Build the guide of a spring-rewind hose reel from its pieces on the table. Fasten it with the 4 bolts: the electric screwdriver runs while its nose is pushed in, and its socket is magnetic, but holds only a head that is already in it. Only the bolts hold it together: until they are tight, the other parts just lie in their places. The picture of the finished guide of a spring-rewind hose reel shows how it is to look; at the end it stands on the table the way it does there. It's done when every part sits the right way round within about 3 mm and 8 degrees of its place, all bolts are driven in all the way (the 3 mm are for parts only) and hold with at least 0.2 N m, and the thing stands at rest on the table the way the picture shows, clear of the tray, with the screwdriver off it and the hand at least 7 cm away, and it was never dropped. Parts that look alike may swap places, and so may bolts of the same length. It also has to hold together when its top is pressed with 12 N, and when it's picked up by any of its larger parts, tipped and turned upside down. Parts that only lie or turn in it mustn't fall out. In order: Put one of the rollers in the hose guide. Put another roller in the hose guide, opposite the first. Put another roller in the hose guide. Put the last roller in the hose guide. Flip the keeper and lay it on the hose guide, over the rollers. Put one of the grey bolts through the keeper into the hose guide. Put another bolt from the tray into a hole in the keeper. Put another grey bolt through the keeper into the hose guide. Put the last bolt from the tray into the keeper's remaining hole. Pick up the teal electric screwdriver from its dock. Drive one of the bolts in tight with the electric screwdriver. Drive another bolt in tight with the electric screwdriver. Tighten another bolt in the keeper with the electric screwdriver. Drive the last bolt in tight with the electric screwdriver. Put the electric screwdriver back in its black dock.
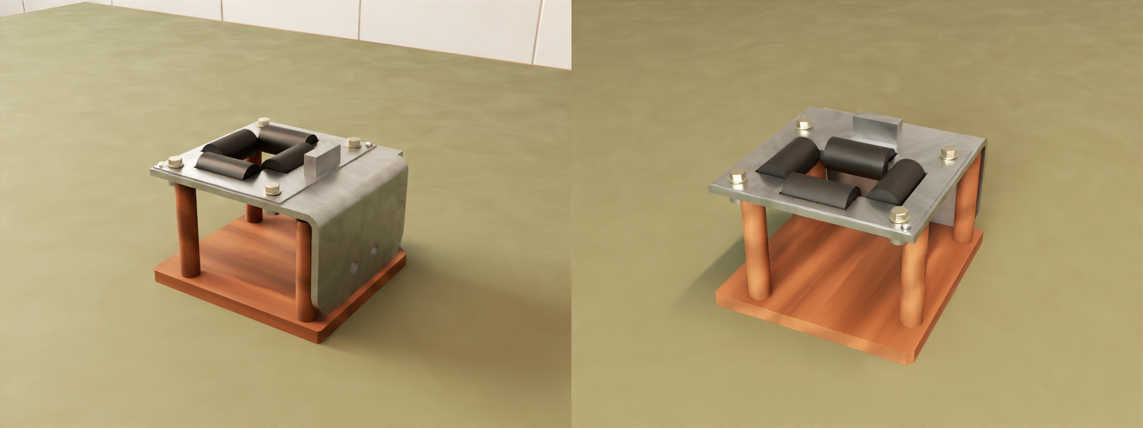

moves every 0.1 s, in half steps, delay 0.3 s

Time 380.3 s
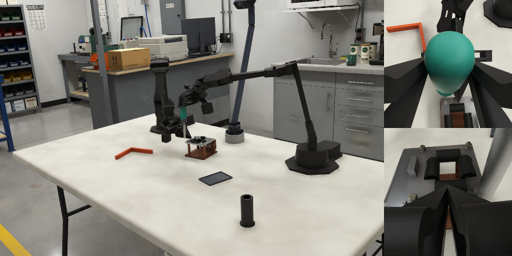C516 R495641681571551451447493415000 L482598677441561553568504573034

hold
hold
hold
hold
hold
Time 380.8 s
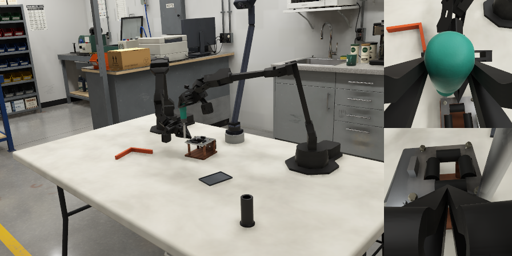C516 R495641681571551451447493415000 L482598677441561553568504573034

hold
hold
hold
hold
hold
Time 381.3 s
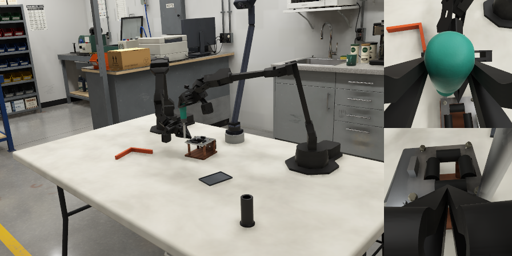C516 R495641681571551451447493415000 L482598677441561553568504573034

hold
hold
hold
hold
hold
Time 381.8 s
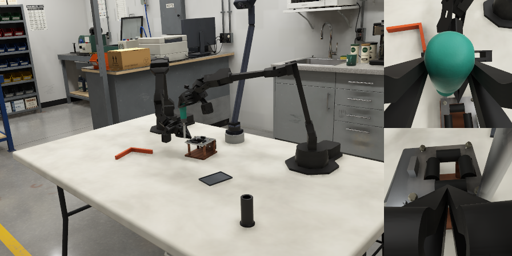C516 R495641681571551451447493415000 L482598677441561553568504573034

hold
hold
hold
hold
hold
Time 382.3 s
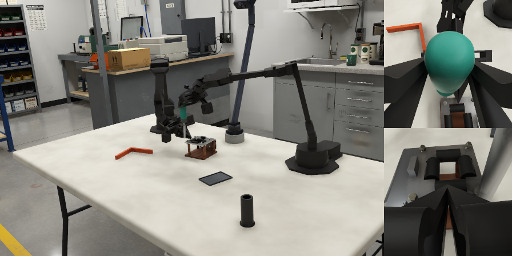C516 R495641681571551451447493415000 L482598677441561553568504573034

hold
hold
hold
hold
hold
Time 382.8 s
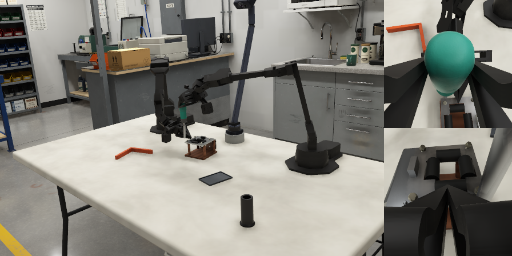C516 R495641681571551451447493415000 L482598677441561553568504573034

hold
hold
hold
hold
hold
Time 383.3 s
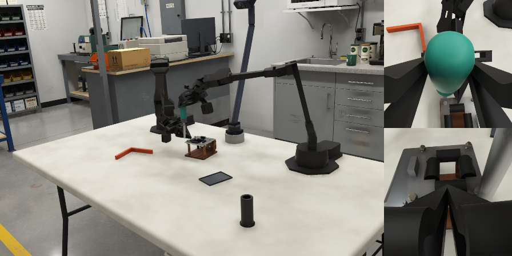C516 R495641681571551451447493415000 L482598677441561553568504573034

hold
hold
L503464500503500508500
L510448496505500513500
L515440490
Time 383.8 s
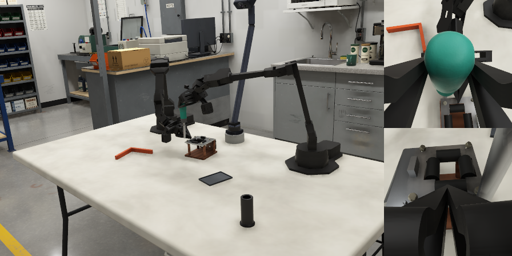C516 R495641681571551451447493415000 L482598677441561553568504573034

L521440481505498513500
L524436478
L522436480
L515452487503498511500
L508476491502498507500
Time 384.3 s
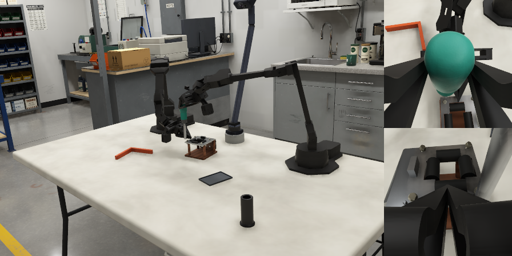C516 R495641681571551451447493415000 L482599677441561553569504573034

L504486496502498504500
L504484498
L504486498502500504500
L503486500
L503486500500500503500
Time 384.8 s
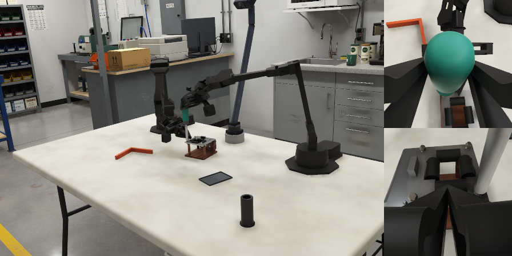C516 R495641681571551451447493415000 L484600675441561553568503573034

L501490499
L501488499500500503500
hold
hold
hold
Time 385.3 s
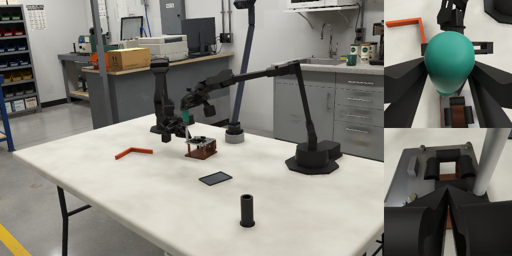C516 R495641681571551451447493415000 L485600675441561553568503573034

hold
hold
hold
hold
hold
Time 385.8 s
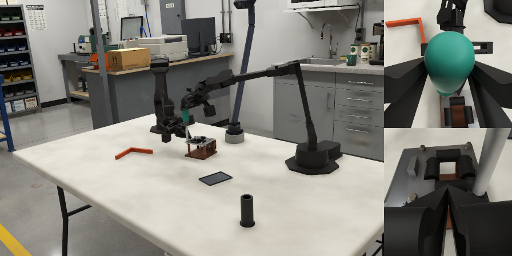C516 R495641681571551451447493415000 L485600675441561553568503573034

L500490497
L500498500500500500500
L500508500499500499500
L500522500498500496500
L500528500497500494500
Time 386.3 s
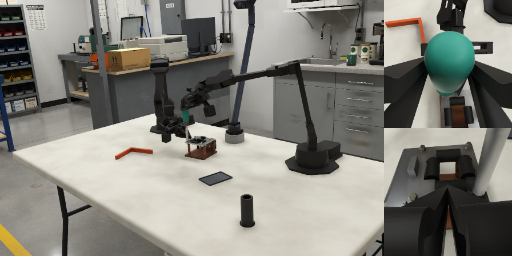C516 R495641681571551451447493415000 L485600675441561553568503573034

L500530500
L501528499
hold
L501526499497502494500
L501526499
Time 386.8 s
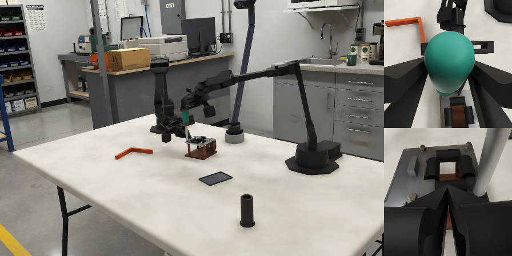C516 R495641681571551451447493415000 L484601675441561553568503573034

L501526499
L501526499
L501526499496500493500
hold
L501528499
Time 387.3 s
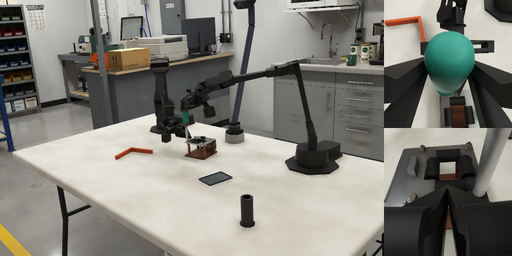C516 R495641681571551451447493415000 L484602675441561553568503573034

hold
hold
L503528497
L501528496
L501530496
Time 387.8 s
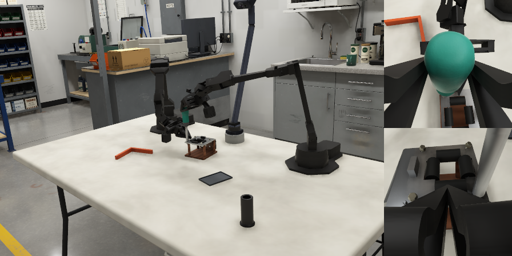C516 R495641681571551451447493415000 L484602675441562552568503573034

L501530496497502492500
L500532497
hold
hold
L503532497
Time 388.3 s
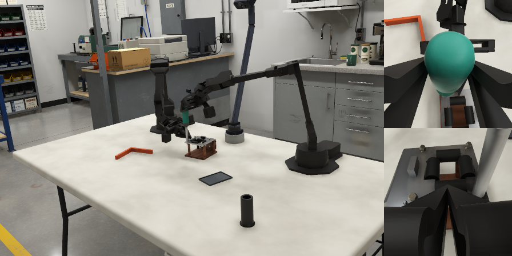C516 R495641681571551451447493415000 L484602675441562552568503573034

L501532496
L501534496497500492500
L503536497
hold
hold
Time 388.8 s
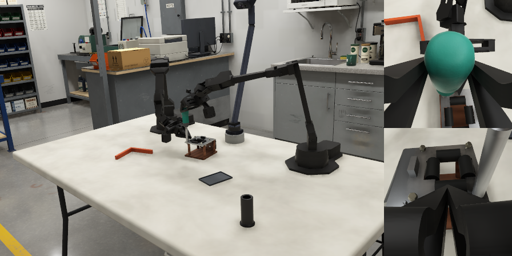C516 R495641681571551451447493415000 L484602675442562552568503573034

hold
hold
hold
hold
hold
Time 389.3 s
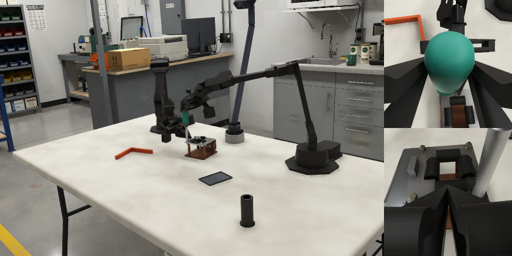C516 R495641681571551451447493415000 L484602675442562552568503573034

hold
L503530497
L503484497500500503500
L503432497503500511500
L503412497506500514500
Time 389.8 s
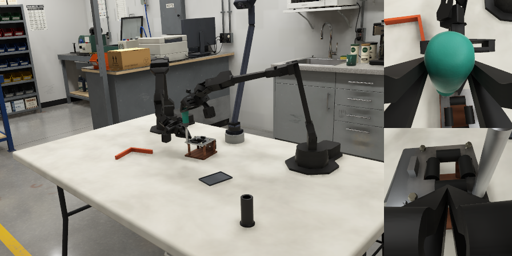C516 R495641681571551451447493415000 L484602675442562552568503573034

L506404497
L514408491505498513500
L525416482
L546420469503496514500
L564428456505494515500
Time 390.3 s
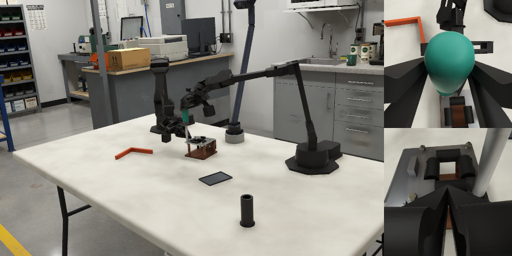C516 R495641681571551451447493415000 L484600675442562553569503573034

L574440449505492515500
L574446449505492515500
L560452458503492514500
L543454469
L526454481
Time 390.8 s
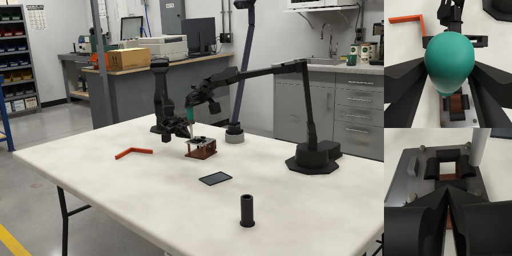C516 R495641681571551451447493415000 L491597670440561552567503574034

hold
L511452494
hold
hold
hold
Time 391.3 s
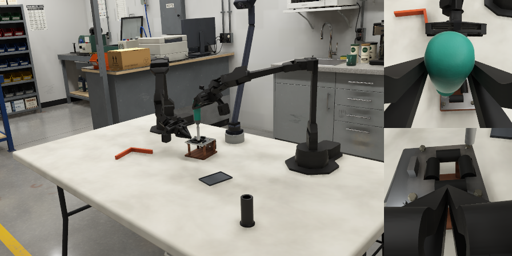C516 R495641681571551451447493415000 L498597665438561550565504576034

hold
hold
hold
hold
hold
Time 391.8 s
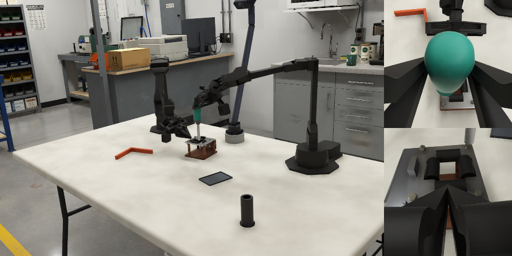C516 R495641681571551451447493415000 L499597665438561550565504576034

hold
hold
hold
hold
hold
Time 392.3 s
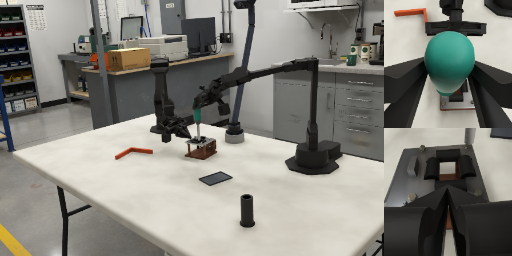C516 R495641681571551451447493415000 L499597665438561550565504576034

hold
hold
hold
hold
hold
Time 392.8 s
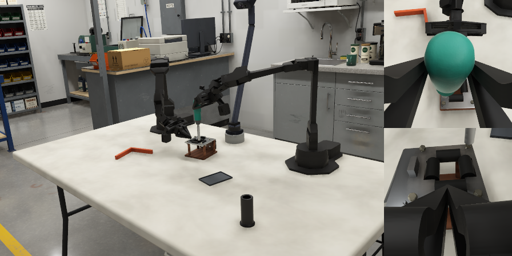C516 R495641681571551451447493415000 L499597665438561550565504576034

hold
hold
hold
hold
hold
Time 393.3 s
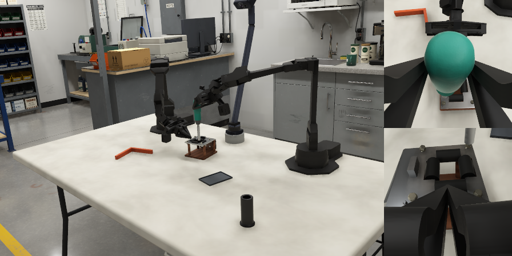C516 R495641681571551451447493415000 L499597665438561550565504576034

hold
hold
hold
hold
hold
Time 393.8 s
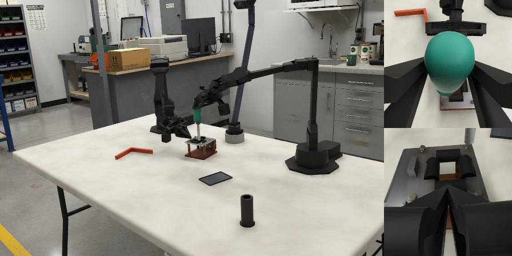C516 R495641681571551451447493415000 L499597665438561550565504576034

hold
hold
hold
hold
hold
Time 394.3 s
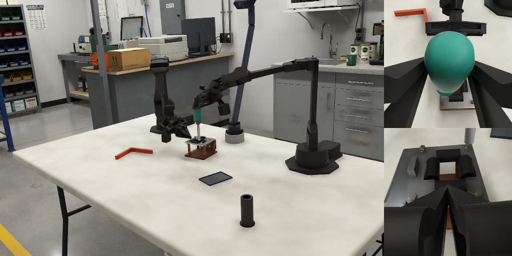C516 R495641681571551451447493415000 L499597665438561550565504576034

hold
hold
hold
hold
hold
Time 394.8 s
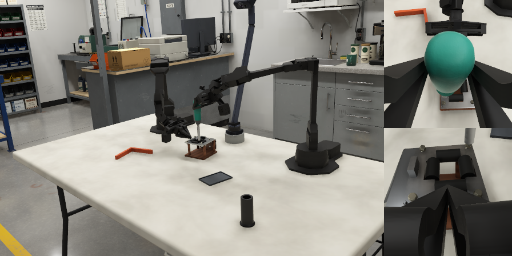C516 R495641681571551451447493415000 L499597665438561550565504576034

hold
hold
hold
hold
hold
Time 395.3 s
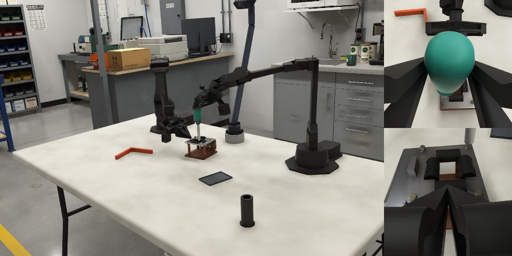C516 R495641681571551451447493415000 L499597665438561550565504576034

hold
hold
hold
hold
hold
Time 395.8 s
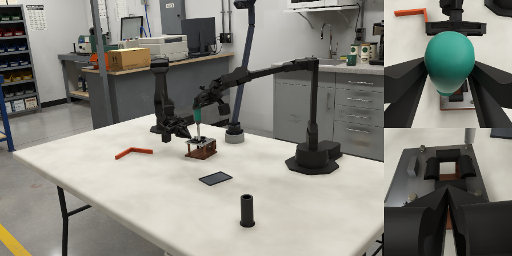C516 R495641681571551451447493415000 L499597665438561550565504576034

hold
hold
hold
hold
hold
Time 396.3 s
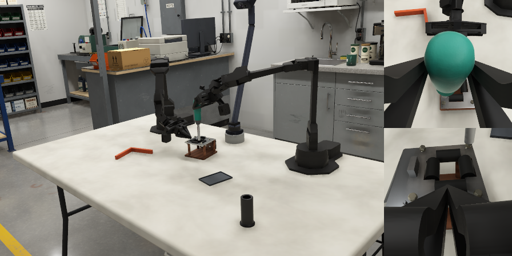C516 R495641681571551451447493415000 L499597665438561550565504576034

hold
hold
hold
hold
hold
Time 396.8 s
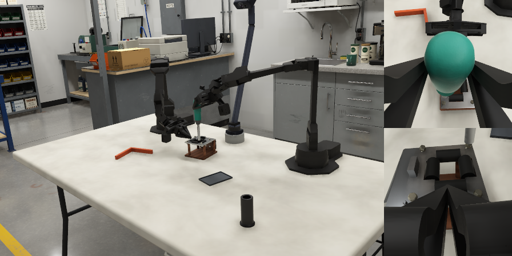C516 R495641681571551451447493415000 L499597665438561550565504576034

hold
hold
hold
hold
hold
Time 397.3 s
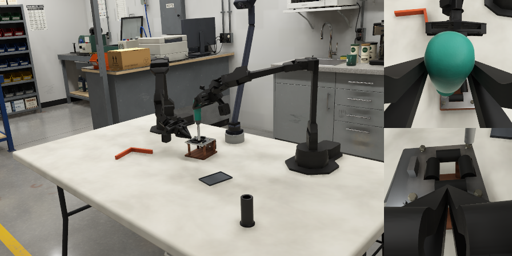C516 R495641681571551451447493415000 L499597665438561550565504576034

hold
hold
hold
hold
hold
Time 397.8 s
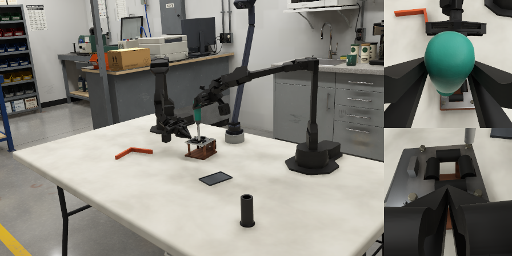C516 R495641681571551451447493415000 L499597665438561550565504576034

hold
hold
hold
hold
hold
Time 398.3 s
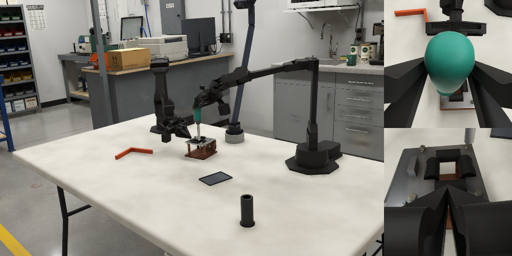C516 R495641681571551451447493415000 L499597665438561550565504576034

hold
hold
hold
hold
L506454497
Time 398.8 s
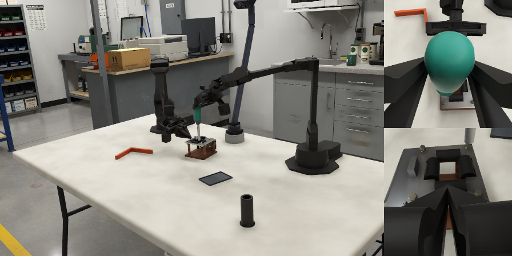C516 R495641681571551451447493415000 L499597665438561550565504576034

L503464494503498508500
L498474490502498507500
L495488482502496504500
L492502476
L492508479501496501500
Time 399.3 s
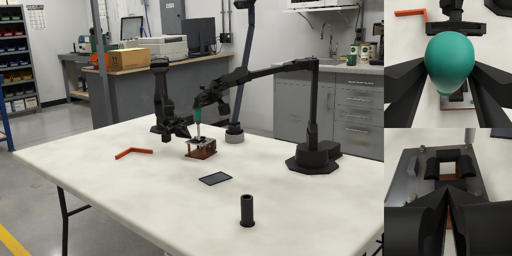C516 R495641681571551451447493415000 L499597665438561550565504576034

L493510482501496501500
L494506492
L497496494
L503474500503498508500
L509454503503500511500
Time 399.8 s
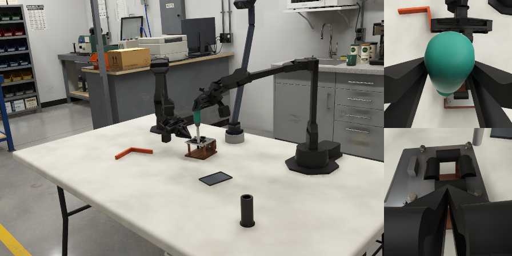C516 R495641681571551451447493415000 L498599661438561549564504577034

L511450503
L516448504
L517448505
L520452505
hold
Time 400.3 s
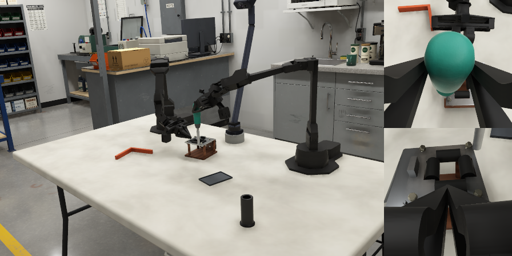C516 R495641681571551451447493415000 L498601661438561549564504577034

L513454504503500511500
hold
L506460503
L500472500502500507500
L493482499502500504500
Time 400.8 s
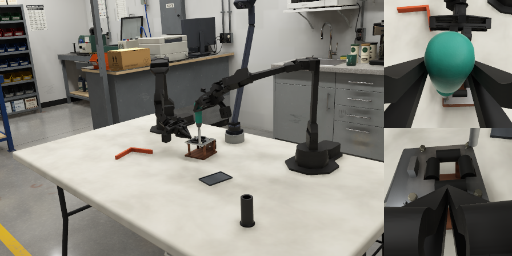C516 R495641681571551451447493415000 L499600662438561549564504577034

L490482499
L489480497502498504500
L490474502
L493468507502500504500
L496464516
